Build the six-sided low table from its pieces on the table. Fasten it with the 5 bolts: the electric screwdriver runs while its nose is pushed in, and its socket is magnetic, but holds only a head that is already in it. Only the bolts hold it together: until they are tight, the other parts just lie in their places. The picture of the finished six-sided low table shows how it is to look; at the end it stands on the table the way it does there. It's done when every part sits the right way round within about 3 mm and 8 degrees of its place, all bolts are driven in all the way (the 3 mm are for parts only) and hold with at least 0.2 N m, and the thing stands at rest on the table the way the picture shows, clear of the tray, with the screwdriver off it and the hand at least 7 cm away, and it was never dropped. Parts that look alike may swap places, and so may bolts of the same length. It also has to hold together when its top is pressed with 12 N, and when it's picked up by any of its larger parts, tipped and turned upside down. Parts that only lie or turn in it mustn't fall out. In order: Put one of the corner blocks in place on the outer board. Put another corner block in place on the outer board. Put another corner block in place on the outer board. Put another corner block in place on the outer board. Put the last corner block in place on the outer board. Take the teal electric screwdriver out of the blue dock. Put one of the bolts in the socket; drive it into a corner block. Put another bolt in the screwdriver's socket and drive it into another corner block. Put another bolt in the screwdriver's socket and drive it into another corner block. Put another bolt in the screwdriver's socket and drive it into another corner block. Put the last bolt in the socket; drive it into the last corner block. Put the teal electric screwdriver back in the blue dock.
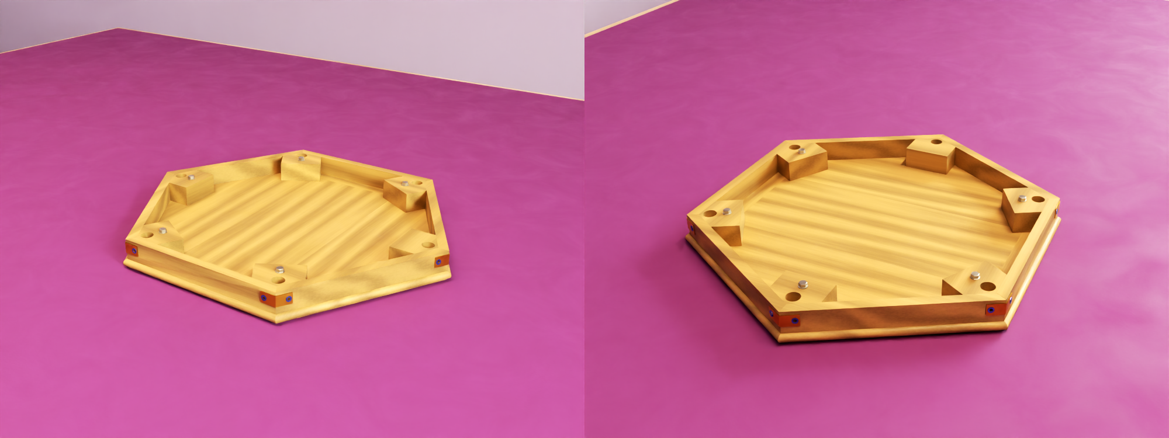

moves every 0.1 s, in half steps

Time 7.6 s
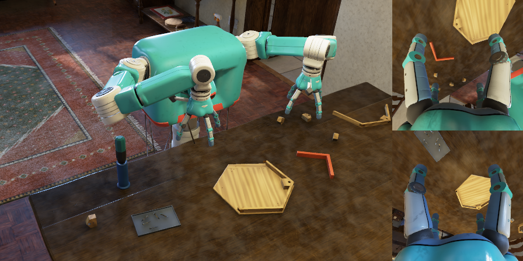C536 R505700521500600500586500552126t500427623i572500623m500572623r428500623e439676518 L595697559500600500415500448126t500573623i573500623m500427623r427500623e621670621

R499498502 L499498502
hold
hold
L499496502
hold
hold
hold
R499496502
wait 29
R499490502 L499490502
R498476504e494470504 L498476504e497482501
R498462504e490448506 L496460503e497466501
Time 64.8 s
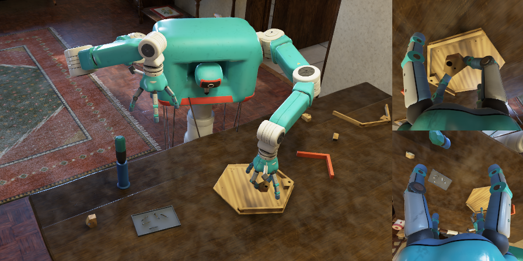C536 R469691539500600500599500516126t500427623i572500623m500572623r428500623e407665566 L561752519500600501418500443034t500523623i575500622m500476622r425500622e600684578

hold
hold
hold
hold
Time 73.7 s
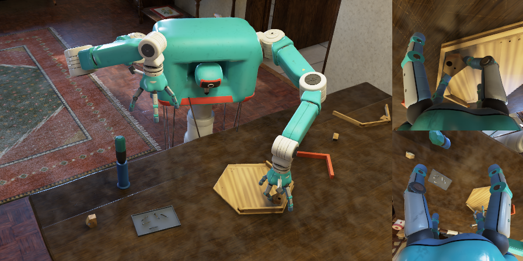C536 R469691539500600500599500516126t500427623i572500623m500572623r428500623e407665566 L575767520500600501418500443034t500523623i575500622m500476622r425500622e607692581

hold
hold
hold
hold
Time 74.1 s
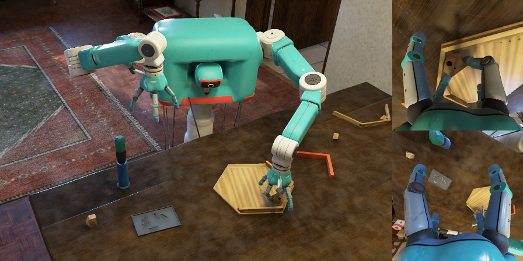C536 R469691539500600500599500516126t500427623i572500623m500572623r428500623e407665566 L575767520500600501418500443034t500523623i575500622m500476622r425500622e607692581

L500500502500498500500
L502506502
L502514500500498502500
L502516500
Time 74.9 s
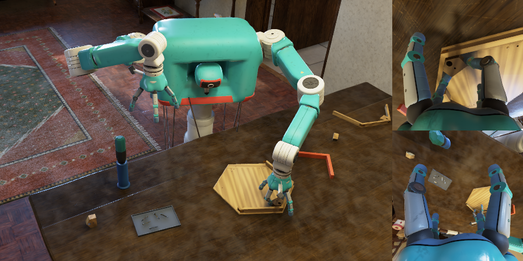C536 R469691539500600500599500516126t500427623i572500623m500572623r428500623e407665566 L576772519499600501418500442034t500523623i575500622m500476622r425500622e606696581

L500498500
hold
hold
hold
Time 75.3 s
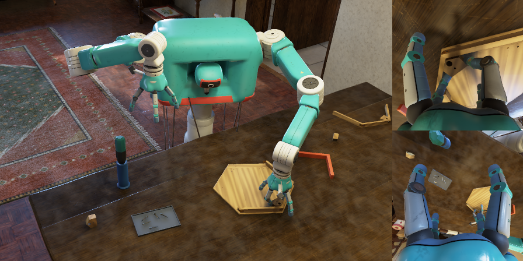C536 R469691539500600500599500516126t500427623i572500623m500572623r428500623e407665566 L576772519499600501418500442034t500523623i575500622m500476622r425500622e606696581

L500498500500500498500
L502498498
hold
L504498501
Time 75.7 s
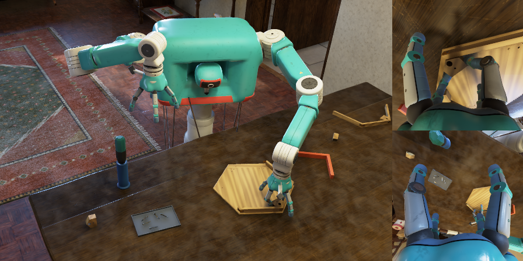C536 R469691539500600500599500516126t500427623i572500623m500572623r428500623e407665566 L576773519500600501418501442034t500523623i575500622m500476622r425500622e605696581

L502498500
L498500498
L500500500
L504498503
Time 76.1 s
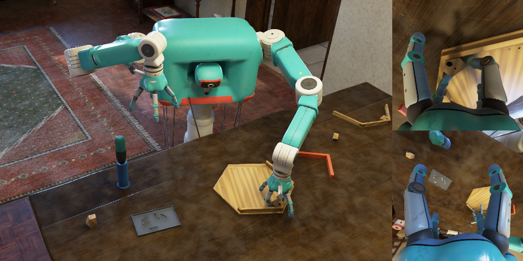C536 R469691539500600500599500516126t500427623i572500623m500572623r428500623e407665566 L576773519500600501418500442034t500523623i575500622m500476622r425500622e605696581

L502498502
L498498500
L498498502
L499498504
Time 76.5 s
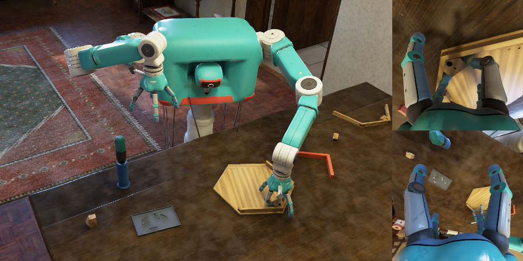C536 R469691539500600500599500516126t500427623i572500623m500572623r428500623e407665566 L576773519500600501418500442034t500523623i575500622m500476622r425500622e605696581

L499500504
hold
hold
hold
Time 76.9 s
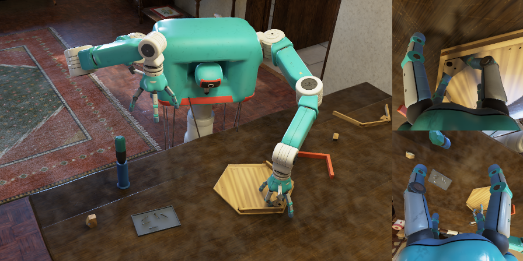C536 R469691539500600500599500516126t500427623i572500623m500572623r428500623e407665566 L576774519500600501418500442034t500523623i575500622m500476622r425500622e605697581

hold
hold
hold
Lt500491497m500514495
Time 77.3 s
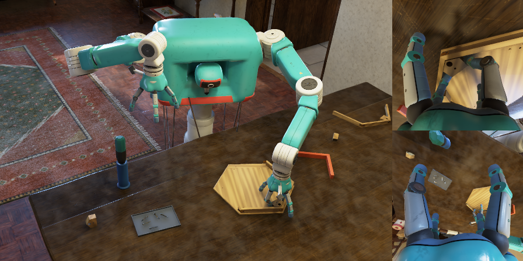C536 R469691539500600500599500516126t500427623i572500623m500572623r428500623e407665566 L576774519500600501418500442034t500523623i575500622m500476622r425500622e605697581

Lt500499500m500501500
Lt500501500m500499500
Lt500502500m500498500
hold
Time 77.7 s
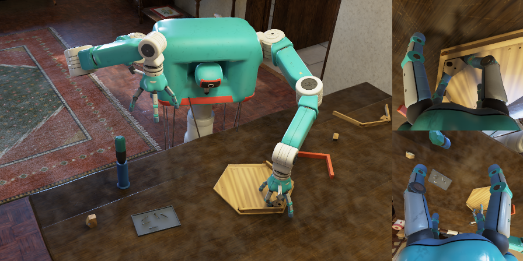C536 R469691539500600500599500516126t500427623i572500623m500572623r428500623e407665566 L576774519500600501418500442039t500526623i575500622m500474623r425500622e605697581

hold
hold
hold
L500496502t500503500m500497500
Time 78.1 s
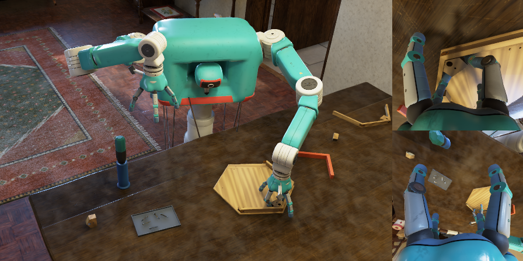C536 R469691539500600500599500516126t500427623i572500623m500572623r428500623e407665566 L576774519500600501418501442039t500526623i575500622m500473623r425500622e605697581

L497492504
L497484504i504500498m500498500r496500498
L497476506t500502500i511500494m500498500r489500494
L497466504i514500492r486500492
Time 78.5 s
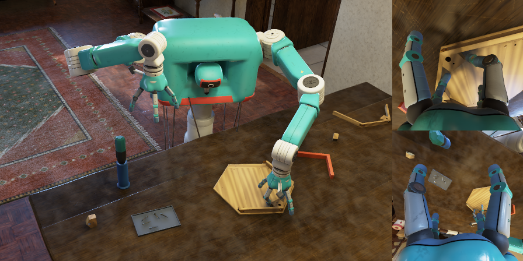C536 R469691539500600500599500516126t500427623i572500623m500572623r428500623e407665566 L575770520500600501418500442045t500530623i581500619m500471623r419500619e606695581

L498456502
L500452500t500501500i511500492r489500492
L500454502i508500494r492500494
L499466504502502500500i507500495r493500495
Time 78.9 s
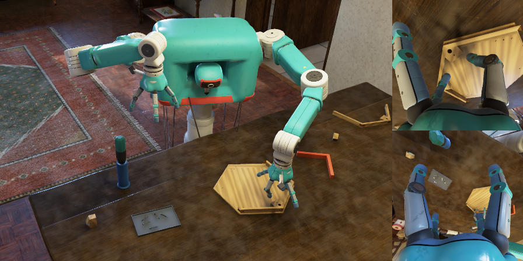C536 R469691539500600500599500516126t500427623i572500623m500572623r428500623e407665566 L575761520500600501418501442047t500531623i594500611m500470623r406500611e608689581

L500482502
hold
hold
Li501500499r499500499
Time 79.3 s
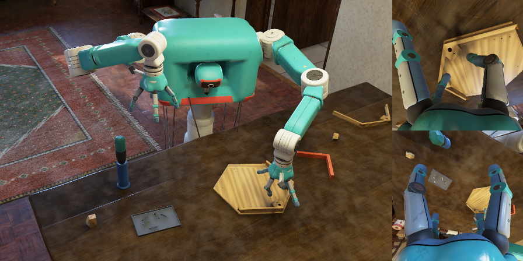C536 R469691539500600500599500516126t500427623i572500623m500572623r428500623e407665566 L575760520500600502418501443047t500531623i595500610m500470623r405500610e608688581

Li502500498r498500498
hold
hold
hold
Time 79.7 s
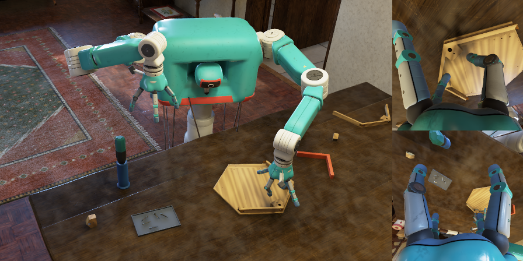C536 R469691539500600500599500516126t500427623i572500623m500572623r428500623e407665566 L575760520500600502418501443047t500531623i595500610m500470623r405500610e608688581

hold
hold
hold
hold
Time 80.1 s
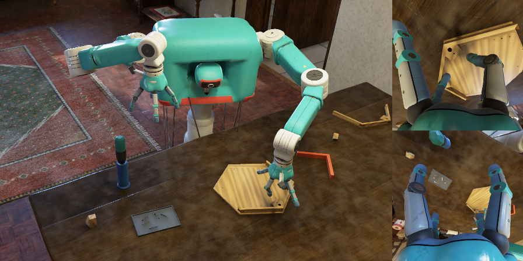C536 R469691539500600500599500516126t500427623i572500623m500572623r428500623e407665566 L575760520500600502418501443047t500531623i595500610m500470623r405500610e608688581

hold
hold
hold
hold
hold
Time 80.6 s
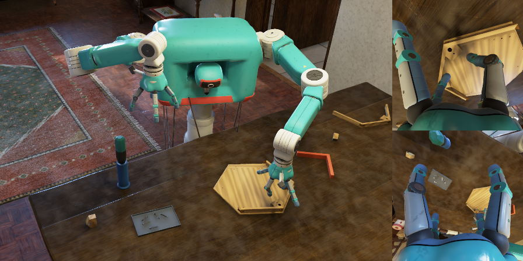C536 R469691539500600500599500516126t500427623i572500623m500572623r428500623e407665566 L575760520500600502418501443047t500531623i595500610m500470623r405500610e608688581

hold
hold
hold
hold
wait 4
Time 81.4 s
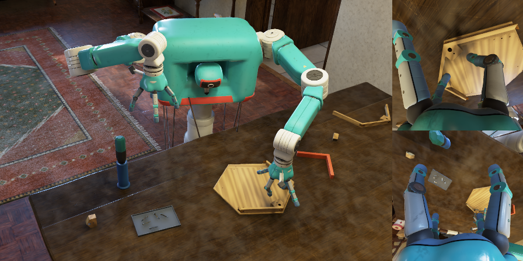C536 R469691539500600500599500516126t500427623i572500623m500572623r428500623e407665566 L575760520500600502418501443047t500531623i595500610m500470623r405500610e608688581

hold
hold
hold
hold
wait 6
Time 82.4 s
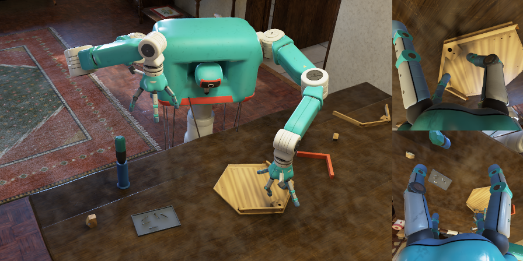C536 R469691539500600500599500516126t500427623i572500623m500572623r428500623e407665566 L575760520500600502418501443047t500531623i595500610m500470623r405500610e608688581

hold
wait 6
Lt500501500m500499501
Lt500508502i498500502m500491503r502500502
Lt500522504i490500508m500477504r510500508
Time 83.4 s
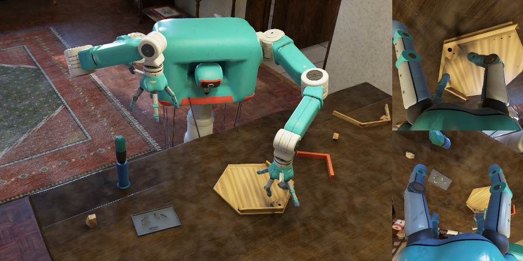C536 R469691539500600500599500516126t500427623i572500623m500572623r428500623e407665566 L575760520500600502418501443051t500532624i594500610m500468624r406500610e608688581

Lt500534501i482500511m500465501r518500511
Lt500532498i481500511m500466497r520500511
Lt500521496i486500507m500477496
Lt500511497r507500503
